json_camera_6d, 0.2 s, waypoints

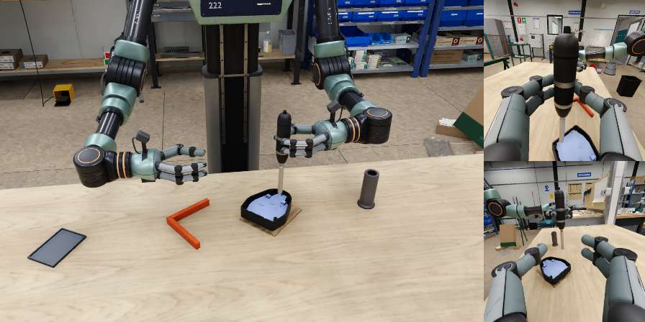R -97 0 958, 99 -6 9, 10 52 -85, 52, tips 0 -35 145, 12 34 147, -12 34 147. L 96 -45 969, -96 17 -22, -27 -50 82, 24, tips 0 21 145, 12 -21 145, -12 -20 146. Base. Camera 720, 0 -85 -52
{"right": {"position": [-0.097, 0.000, 0.958], "rotation": [-0.005, -0.851, -0.526, 0.103, 0.522, -0.846], "gripper": 0.052, "thumb": [0.000, -0.035, 0.145], "index": [0.012, 0.034, 0.147], "middle": [-0.012, 0.034, 0.147]}, "left": {"position": [0.096, -0.045, 0.969], "rotation": [-0.033, -0.849, -0.528, -0.273, -0.500, 0.822], "gripper": 0.024, "thumb": [0.000, 0.021, 0.145], "index": [0.012, -0.021, 0.145], "middle": [-0.012, -0.020, 0.146]}, "base": [0.000, 0.000, 0.000]}

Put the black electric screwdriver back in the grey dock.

{"right": {"position": [-0.096, -0.001, 0.958], "rotation": [0.004, -0.851, -0.525, 0.103, 0.522, -0.847], "gripper": 0.052, "thumb": [0.000, -0.035, 0.145], "index": [0.012, 0.033, 0.146], "middle": [-0.012, 0.035, 0.146]}, "left": {"position": [0.187, -0.070, 0.994], "rotation": [-0.024, -0.847, -0.530, -0.331, -0.494, 0.804], "gripper": 0.010, "thumb": [0.000, -0.007, 0.133], "index": [0.012, 0.001, 0.136], "middle": [-0.012, 0.002, 0.138]}, "base": [0.000, -0.001, -0.001]}
